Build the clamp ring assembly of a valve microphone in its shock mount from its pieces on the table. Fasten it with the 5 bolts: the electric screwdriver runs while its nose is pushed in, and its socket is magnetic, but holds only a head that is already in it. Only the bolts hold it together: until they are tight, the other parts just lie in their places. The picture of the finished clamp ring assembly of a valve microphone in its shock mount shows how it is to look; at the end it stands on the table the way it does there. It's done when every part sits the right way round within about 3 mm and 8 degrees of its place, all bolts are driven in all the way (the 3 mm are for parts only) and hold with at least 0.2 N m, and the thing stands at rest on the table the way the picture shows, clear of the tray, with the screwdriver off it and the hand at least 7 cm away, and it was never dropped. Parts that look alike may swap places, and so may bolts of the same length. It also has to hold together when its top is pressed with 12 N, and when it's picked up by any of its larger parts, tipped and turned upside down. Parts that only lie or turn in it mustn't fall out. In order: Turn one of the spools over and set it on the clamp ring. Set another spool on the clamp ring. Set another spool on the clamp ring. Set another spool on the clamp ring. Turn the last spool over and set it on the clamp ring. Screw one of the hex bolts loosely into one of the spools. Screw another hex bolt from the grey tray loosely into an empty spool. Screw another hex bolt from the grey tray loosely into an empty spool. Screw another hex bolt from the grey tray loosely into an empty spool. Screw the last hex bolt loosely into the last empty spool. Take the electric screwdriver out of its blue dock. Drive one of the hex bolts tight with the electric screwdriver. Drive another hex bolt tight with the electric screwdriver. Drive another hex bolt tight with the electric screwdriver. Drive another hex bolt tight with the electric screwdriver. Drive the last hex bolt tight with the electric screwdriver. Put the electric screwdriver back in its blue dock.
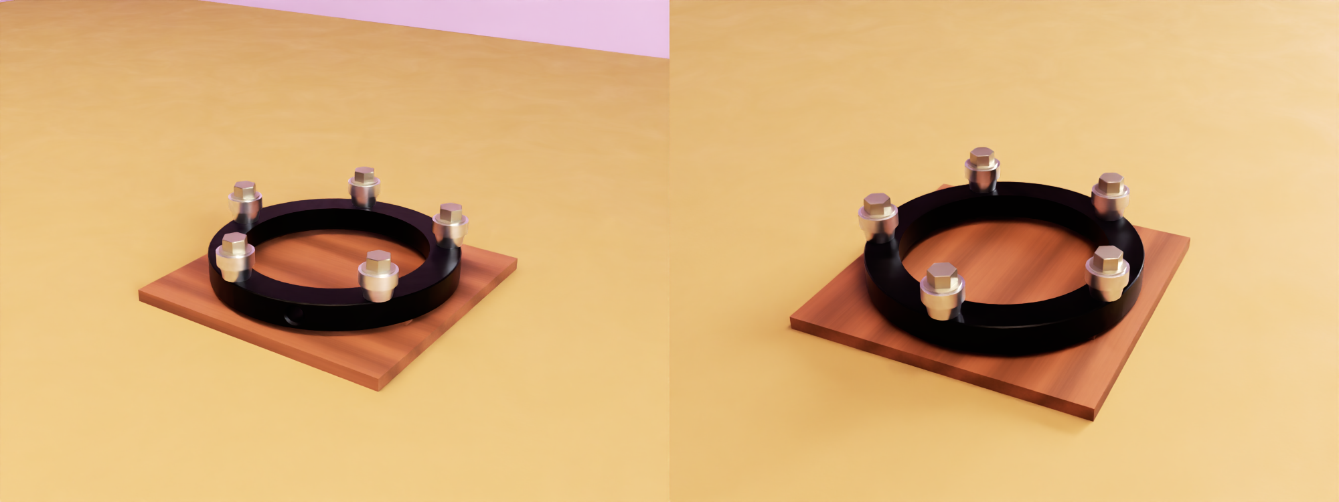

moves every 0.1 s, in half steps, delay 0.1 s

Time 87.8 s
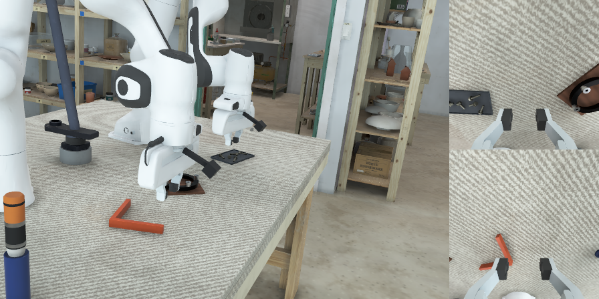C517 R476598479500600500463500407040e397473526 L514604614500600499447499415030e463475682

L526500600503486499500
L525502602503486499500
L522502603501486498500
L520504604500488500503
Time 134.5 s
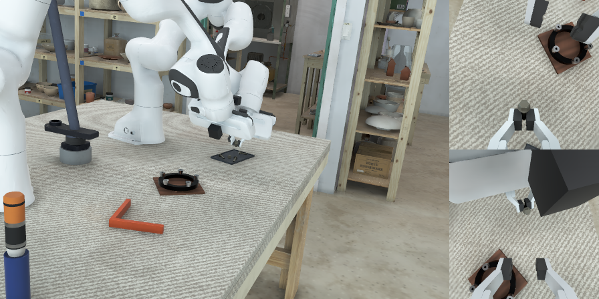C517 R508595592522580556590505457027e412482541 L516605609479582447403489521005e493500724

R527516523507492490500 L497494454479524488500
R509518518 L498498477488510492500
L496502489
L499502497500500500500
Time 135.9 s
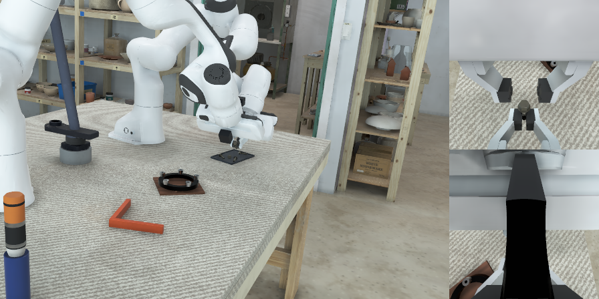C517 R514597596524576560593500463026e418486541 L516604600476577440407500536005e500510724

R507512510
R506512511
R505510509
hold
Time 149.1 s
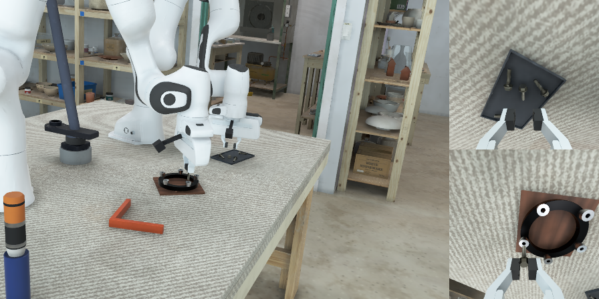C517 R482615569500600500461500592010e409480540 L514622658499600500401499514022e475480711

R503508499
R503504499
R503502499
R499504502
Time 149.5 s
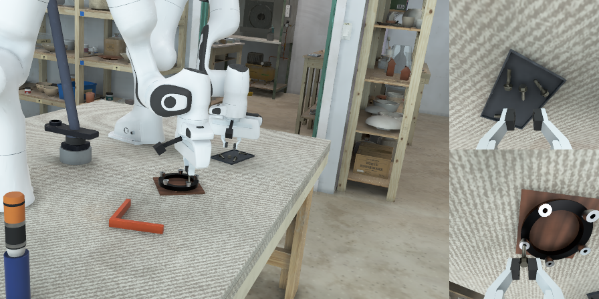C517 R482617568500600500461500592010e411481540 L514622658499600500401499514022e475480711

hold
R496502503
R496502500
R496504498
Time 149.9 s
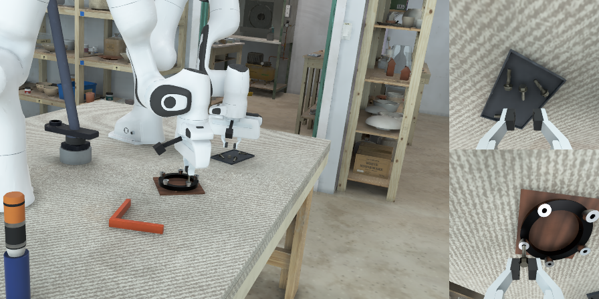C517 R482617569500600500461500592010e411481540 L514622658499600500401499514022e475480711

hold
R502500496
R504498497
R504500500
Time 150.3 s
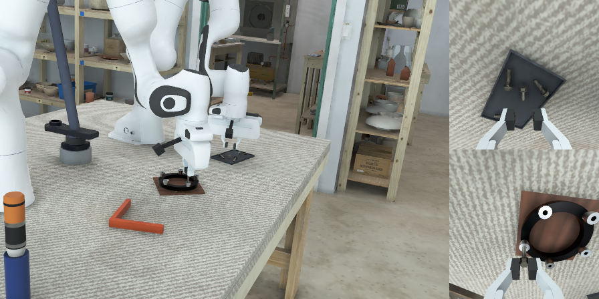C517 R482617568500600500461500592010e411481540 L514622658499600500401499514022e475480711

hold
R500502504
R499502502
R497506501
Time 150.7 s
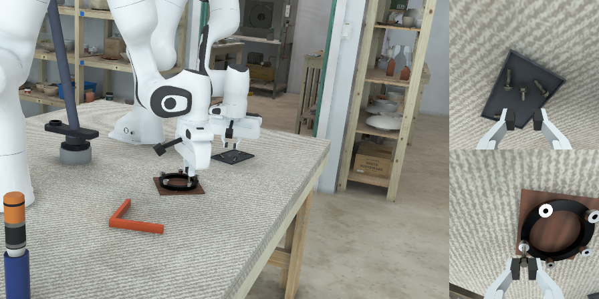C517 R482618569500600500461500592010e411481540 L514622658499600500401499514022e475480711

R496508498e503502508
R498510499
hold
hold
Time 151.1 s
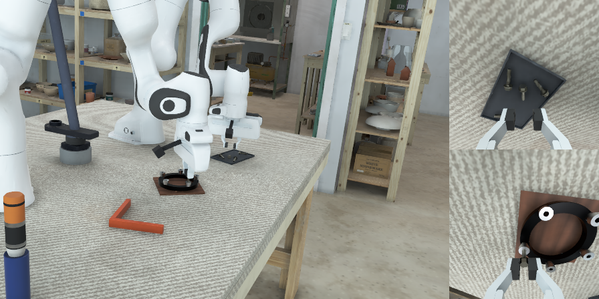C517 R482619568500600500461500592010e412482541 L514622658499600500401499514022e475480711

hold
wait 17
R500504500
R500508500
R500512500
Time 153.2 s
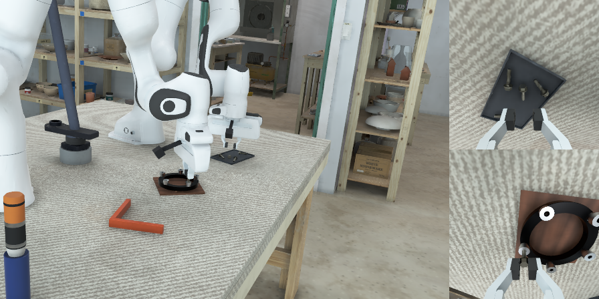C517 R482620568500600500461500592010e412482541 L514622658499600500401499514022e475480711

R500510500
R500508500
R500504500
R500504500
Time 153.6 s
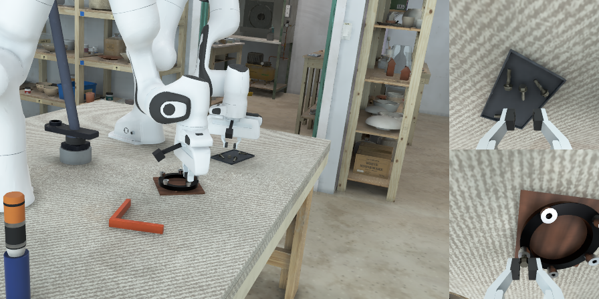C517 R482622568500600500461500592010e414483541 L514622658499600500401499514022e475480711

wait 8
Re513504464
hold
hold
hold
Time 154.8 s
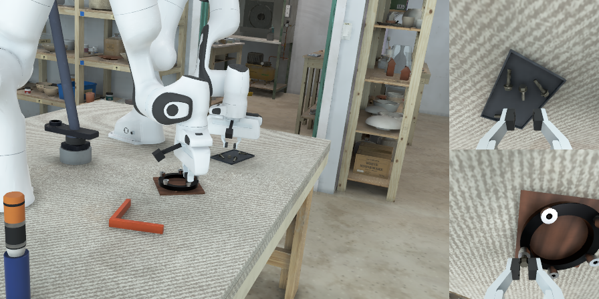C517 R482622568500600499461501592010e415484537 L514622658499600500401500514022e475480711

hold
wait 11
R500504500
R500504500500522500500
R500504500500554500500
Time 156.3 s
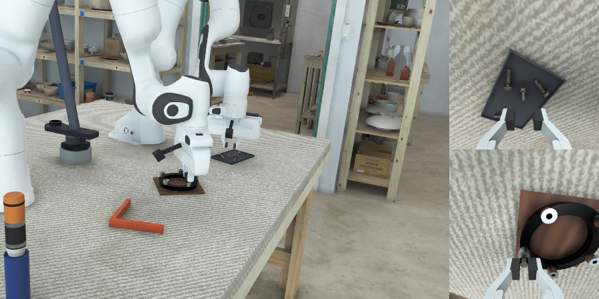C517 R482622569500600500462500593010e415484537 L514622658499600500401499514022e475480711

R500504500500574500500
R500504500501578498500
R500502500501580498500
R500502500500580500500
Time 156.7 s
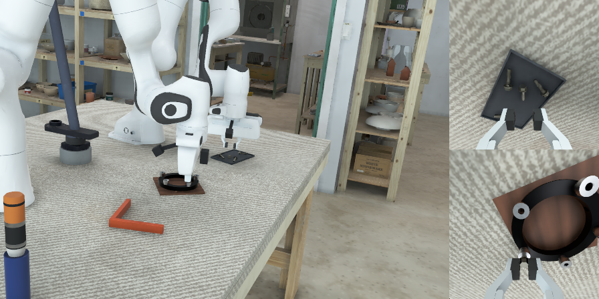C517 R482622568500600500514500599010e415483540 L514622658499600500401499514022e475480711

R500502500500578500500
R500504500500578500500
R500504500500578500500
R500504500500578500500
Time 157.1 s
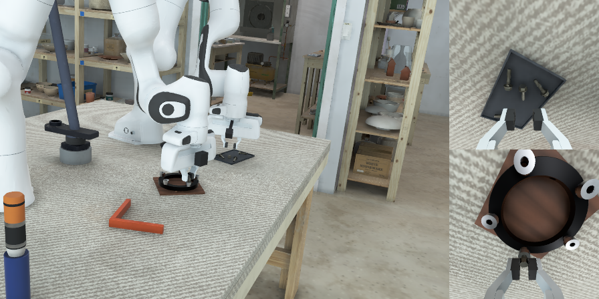C517 R482622568500600500567500574010e414483543 L514622658499600500401499514022e475480711

R500502500498578499500
R500502500498578499500
R500504500500578500500
R500504500500578500500
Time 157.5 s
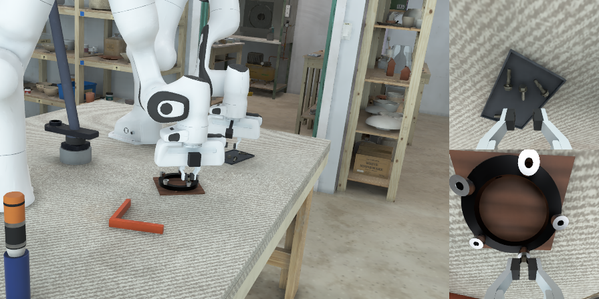C517 R482622568500600500597500526010e413483547 L514622658499600500401499514022e475480711

R500504500500578500500
R500502500500578500500
R500504500501578498500
R500504500500578500500
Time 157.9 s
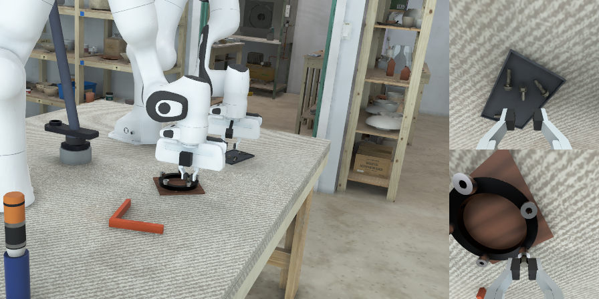C517 R482622568499600500595501468010e412483550 L514622658499600500401499514022e475480711

R500504500500576500500
R500504500500576500500
R500504500498578499500
R500502500500578500500
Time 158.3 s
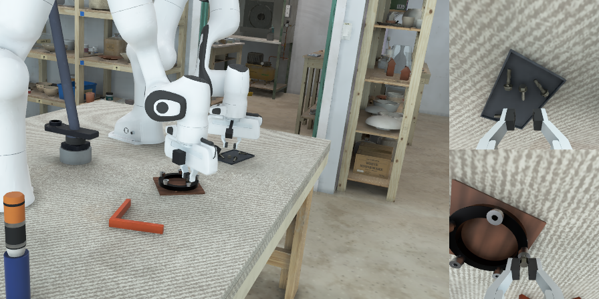C517 R482622568500600500562500421010e410484553 L514622658499600500401499514022e475480711

R500504500500578500500
R500504500500578500500
R500504500500578500500
R500502500500576500500
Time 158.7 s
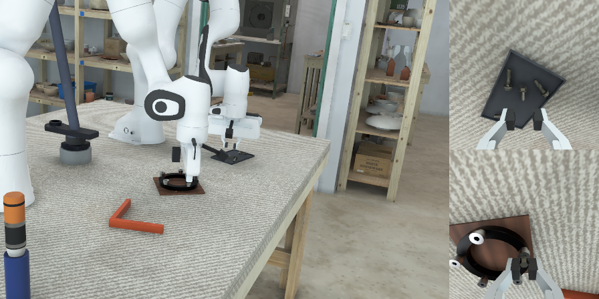C517 R482622568500600500508500400010e409484557 L514622658499600500401499514022e475480711

R500502500500576500500
R500502500498578499500
R500504500500578500500
R500504500500578500500
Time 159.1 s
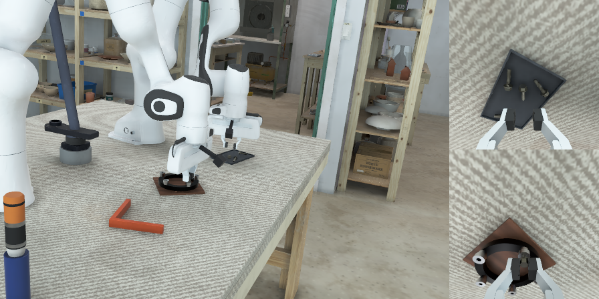C517 R482622568500600500451500413010e407485560 L514622658499600500401499514022e475480711

R500504500500576500500
R500504500498576499500
R500502500500566500515
R500502500500536500507
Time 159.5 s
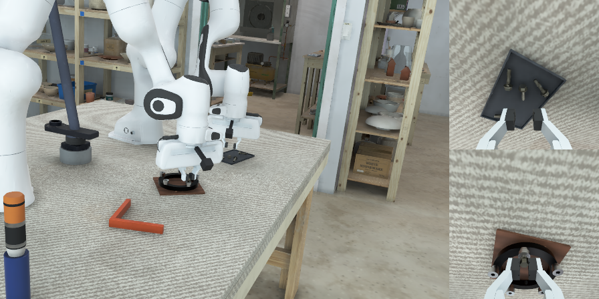C517 R482622568500600500412500453010e406486564 L514622658499600500401499514022e475480711

hold
hold
hold
hold
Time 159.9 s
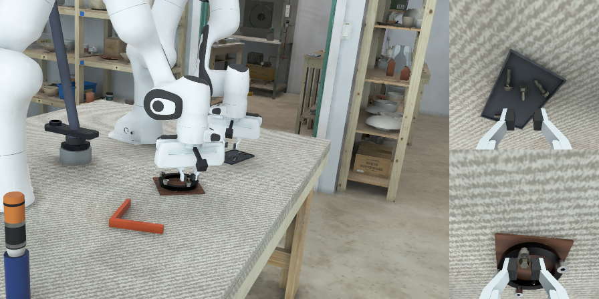C517 R482622568500600500408500461017e406486566 L514622658499600500401499514022e475480711

R500498500500494500500
R500496500500480500500
R500496500500462500500
R500498500500442500500
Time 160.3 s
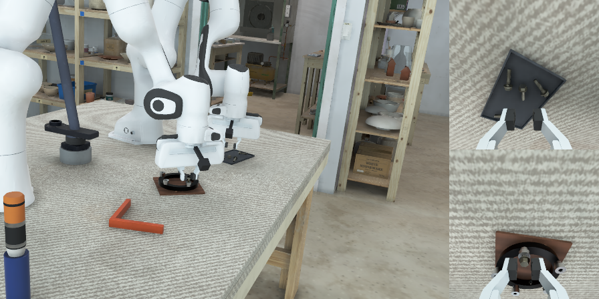C517 R482622568500600500412500452017e406486565 L514622658499600500401499514022e475480711

R500498500500428500500
R500498500500424500500
R500500500500424500500
R500500500500424500500
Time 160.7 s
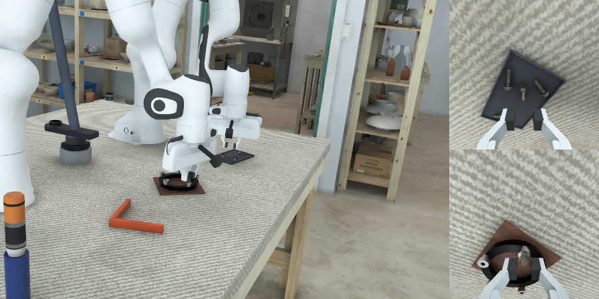C517 R482621568500600500448500414017e407485561 L514622658499600500401499514022e475480711

R500500500500424500500
R500500500502424501500
R500500500502426501500
R500498500500426500500
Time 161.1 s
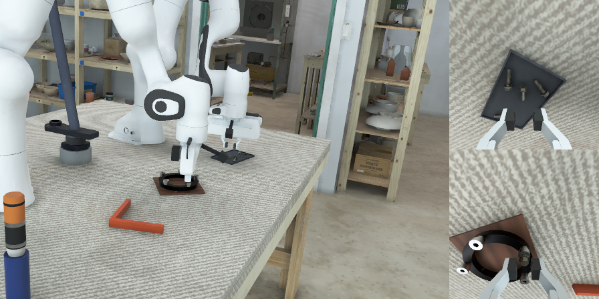C517 R482622568500600500503500400017e409484557 L514622658499600500401499514022e475480711

R500500500500424500500
R500502500500424500500
R500500500500424500500
R500500500500424500500
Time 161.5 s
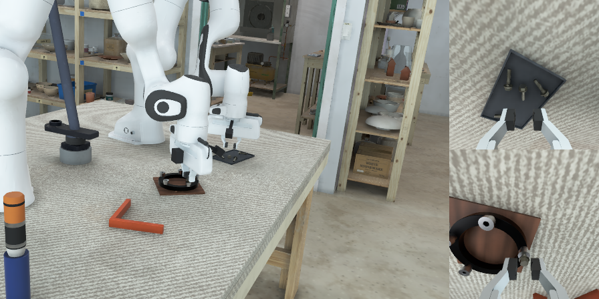C517 R482622568500600500557500418017e410483552 L514622658499600500401499514022e475480711

R501500498502426501500
R498500499502426501500
R500498500500426500500
R500500500500424500500
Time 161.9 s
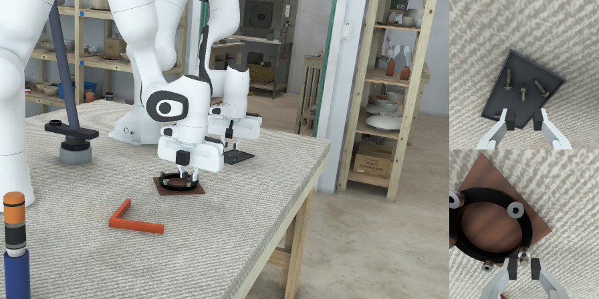C517 R482621568500600500592500461017e412483548 L514622658499600500401499514022e475480711

R500500500500424500500
R500500500500424500500
R500500500502426501500
R500500500502426501500
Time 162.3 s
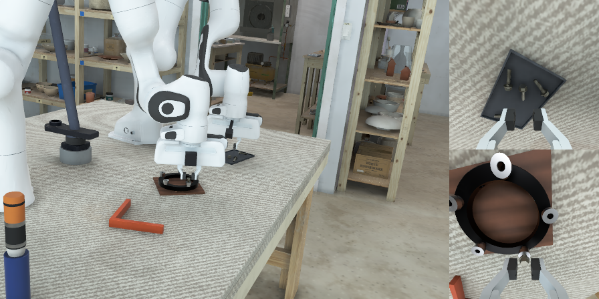C517 R482621569500600499598500518017e413483545 L514622658499600500401499514022e475480711

R500500500500424500500
R500500500500428500491
R501500498500454500500
R500500500502482501500
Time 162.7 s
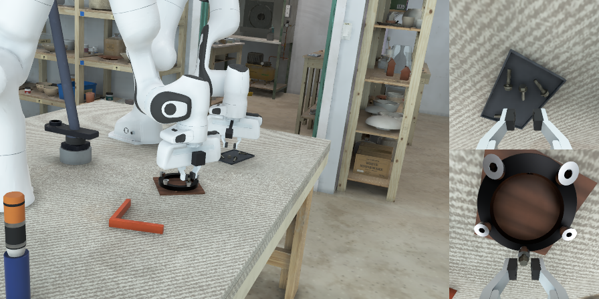C517 R482621568500600499576500565015e414483540 L514622658499600500401499514022e475480711

hold
R500502500500502500500
R500504500500502500497
hold
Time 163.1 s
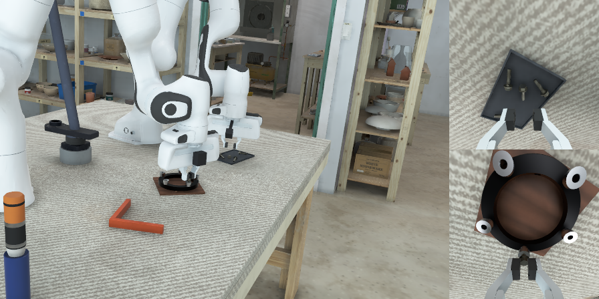C517 R482621568500600500573500568009e414483540 L514622658499600500401499514022e475480711

hold
R498504499500504500500
R500504500500530500500
R500504500500560500500
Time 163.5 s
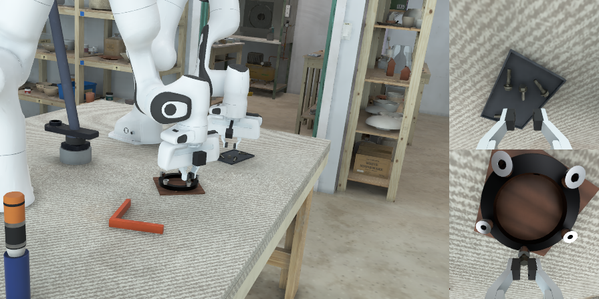C517 R482621568500600500575500566009e414483540 L514622658499600500401499514022e475480711

R500504500500576500500
R500504500500578500500
R500504500500578500500
R500504500500578500500
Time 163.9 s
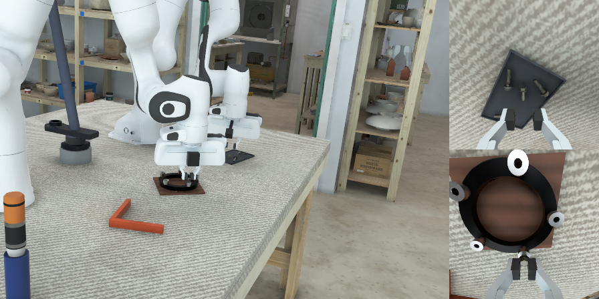C517 R482621568500600500597500525009e414483543 L514622658499600500401499514022e475480711

R500504500500578500500
R500504500500578500500
R500502500500578500500
R500502500502578501500
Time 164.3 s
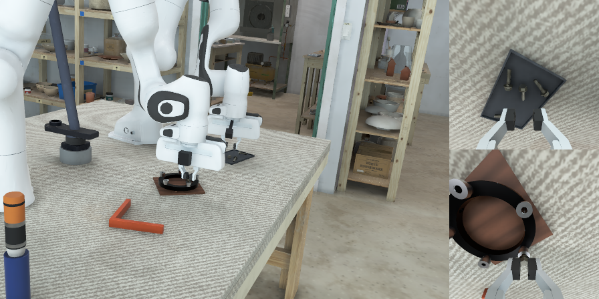C517 R482621568500600499592500461009e412483546 L514622658499600500401499514022e475480711

R500504500502578501500
R500504500500578500500
R500504500500578500500
R500504500500578500500
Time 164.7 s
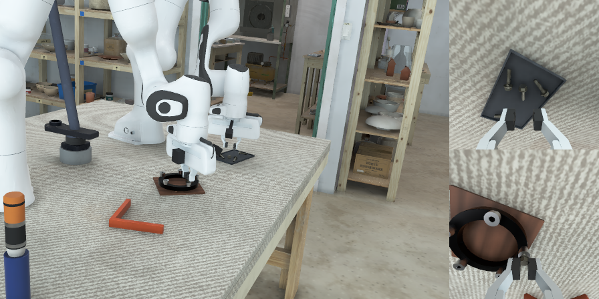C517 R482621568500600500556500417009e411483549 L514622658499600500401499514022e475480711

R500502500500578500500
R500502500500576500500
R500504500500576500500
R500504500498576499500
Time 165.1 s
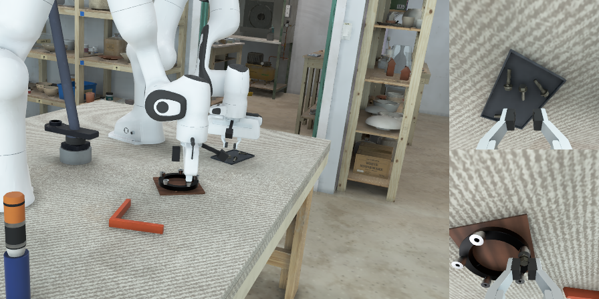C517 R482622568499600500502500400009e410483553 L514622658499600500401499514022e475480711

R500504500498578499500
R500502500500578500500
R500502500500576500500
R500504500500576500500
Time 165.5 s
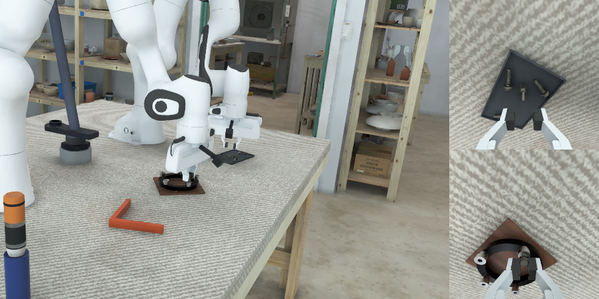C517 R482622568500600500447500415009e409484557 L514622658499600500401499514022e475480711

R500504500500576500500
R500504500500576500500
R500504500500556500500
R500502500500526500500
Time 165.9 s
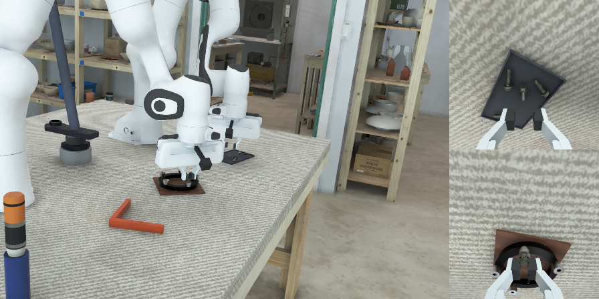C517 R482622568500600500410500456009e407485560 L514622658499600500401499514022e475480711

hold
hold
hold
Re530490426
hold
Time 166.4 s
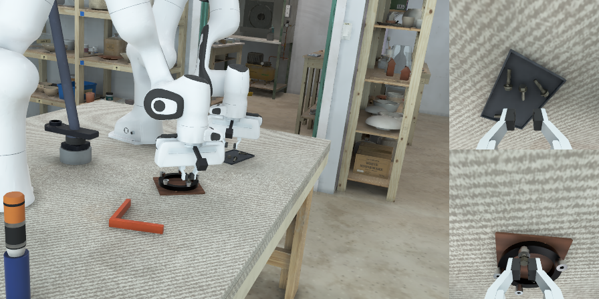C517 R482622568500600500408500461009e407485561 L514622658499600500401499514022e475480711

R501502498501500498500
hold
R500502500
hold
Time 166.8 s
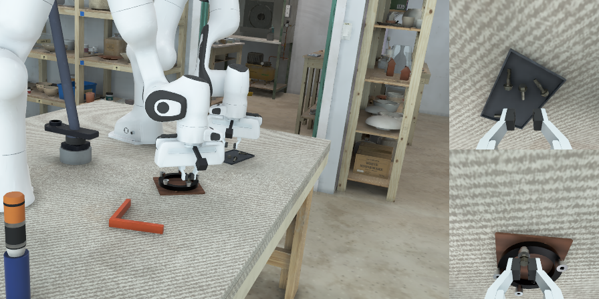C517 R482622569500600500408500461009e411483552 L514622659500600500401500514022e475480711

hold
hold
hold
hold
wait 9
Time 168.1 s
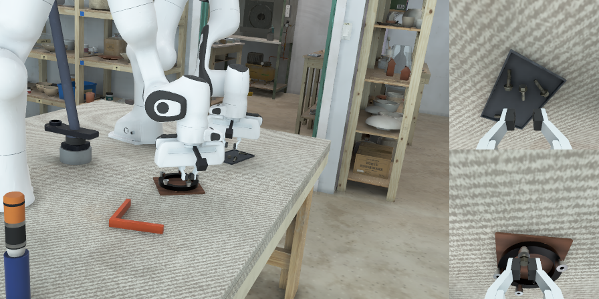C517 R482622568500600500408500461009e411483552 L514622658499600500401499514022e475480711

hold
hold
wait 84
L502500501500498500495
L502510501
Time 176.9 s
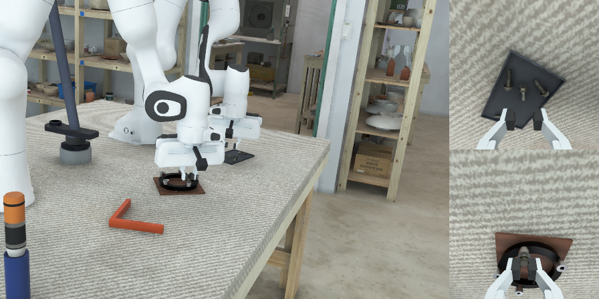C517 R482622568500600500408500461009e411483552 L514622658499600500401499514022e475480711

L502522501500500500493
L500526500
L500524500
L500520500
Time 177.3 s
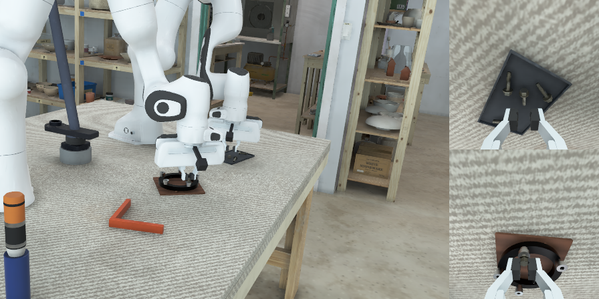C517 R482622568500600500408500461009e411483552 L514626659499600500401499513015e479483711

L500518500
L500514500
L500512500
L500508500
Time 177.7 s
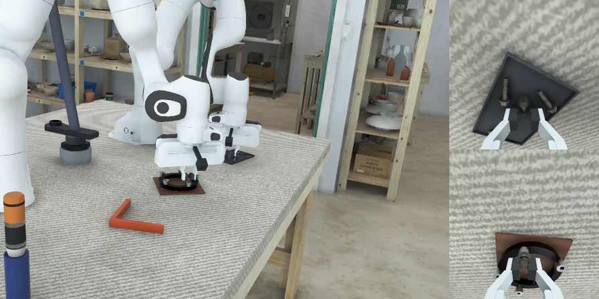C517 R482622568500600500408500461009e411483552 L514630659499600500401499513015e483486711

L500506500
hold
hold
L500500500500500500491
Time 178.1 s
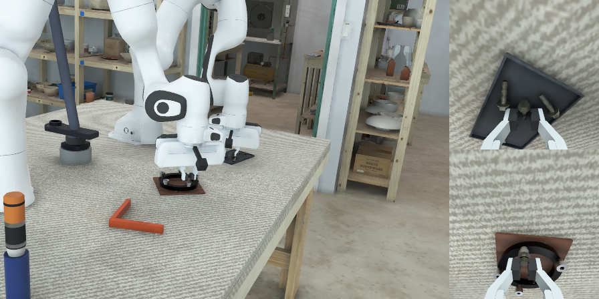C517 R482622568500600500408500461009e411483552 L515631659499600500401499513015e484487711

hold
hold
hold
hold
hold
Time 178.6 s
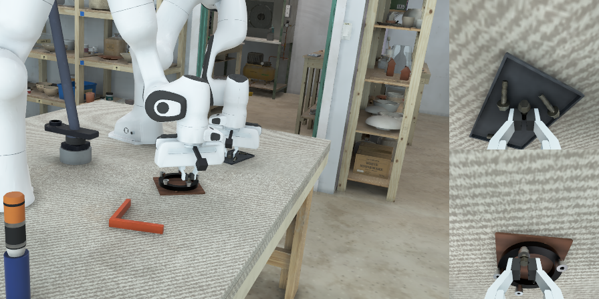C517 R482622568500600500408500461009e411483552 L515631659499600500401499513005e484487711

L500500500500500500497
hold
hold
L500500500500500500506
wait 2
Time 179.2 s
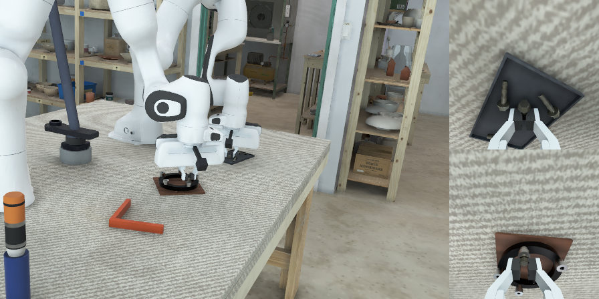C517 R482622568500600500408500461009e411483552 L515631659499600500401499513005e485487711

hold
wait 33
R500502500500500500511 L500494500
L500478500
R500498500 L500458496498500499500
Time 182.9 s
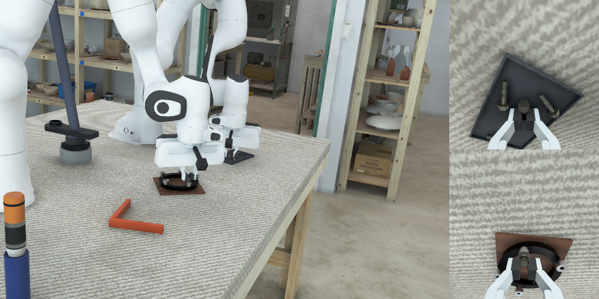C517 R482622568500600500408500461009e411483552 L514631659499600500401499513005e484487711

R500484500 L501442487496500500500
R502466501503492499500 L498440471492502503500e447466504
R509454504506474496500 L496454438484506506500
R517454506511456494500 L493468411476510509500
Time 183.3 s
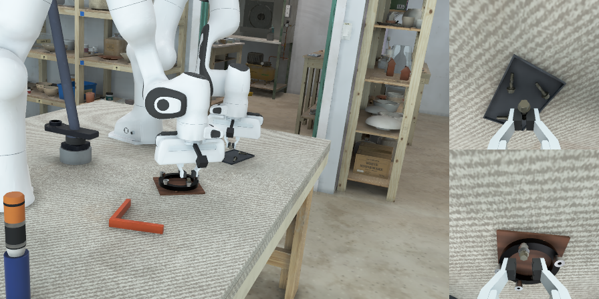C517 R482618569500600500409500459020e409482550 L515620655499600497401499514005e474479711

R524462509516438490500 L493476397473510510500
R527470508518430486505 L493478393472510509500
R526476510517426483500 L491482392469510510500
R528474511516428479500 L492482390469510510500
